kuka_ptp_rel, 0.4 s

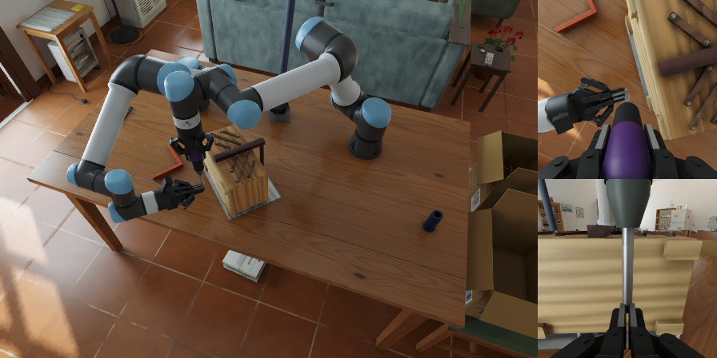R joints 0 52 65 36 45 6, 591 -115 120, -70 71 -10, 71 70 0, 2. L joints 35 32 55 88 90 65, 575 -98 301, 0 0 -100, -50 87 0, 35. Camera 1204 375 1169, -57 -20 -80, -34 94 0

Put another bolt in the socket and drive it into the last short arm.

R: PTP_REL {A1 0.00, A2 -0.02, A3 0.08, A4 0.21, A5 -0.01, A6 0.13}
R: GRIP(12.0)
L: GRIP(25.7)
